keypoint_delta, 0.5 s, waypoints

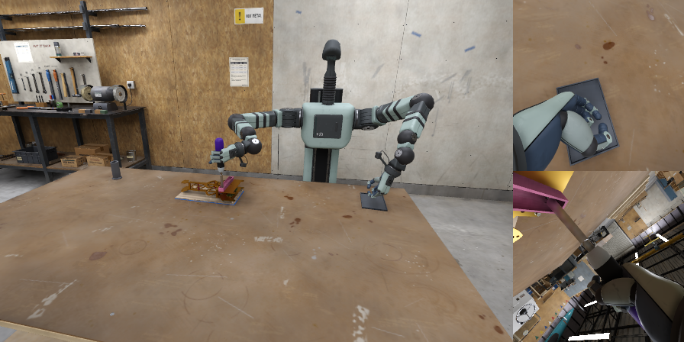R -199 332 1080, -99 6 14, -14 3 -99, 0, tips 29 53 87, 16 31 59, 5 30 58, -8 27 53. L 472 483 1085, -48 59 65, 11 -70 71, 3, tips 15 -28 91, 15 -51 92, 5 -37 62, -8 -34 55. Base. Camera 526, 0 34 94, 100 0 0

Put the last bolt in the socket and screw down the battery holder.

R500501502500501499500500499t499502499i501508489m500508490r499509493 L500500500501497503499503497t500500500i500500500m500500500r500500499 B500500500
